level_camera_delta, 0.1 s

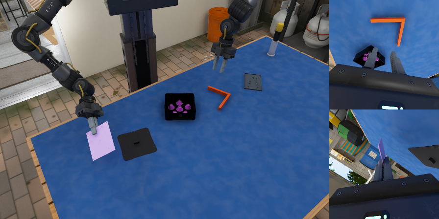R -301 755 648, 32 42 -85, 46 71 53, 2. L 255 700 1005, -16 96 -22, 67 -6 -74, 35. Base. Camera 873, -1 70 72, 100 2 0

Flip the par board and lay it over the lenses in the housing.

R546491530510499467498 L459484469483528500493 B500500500
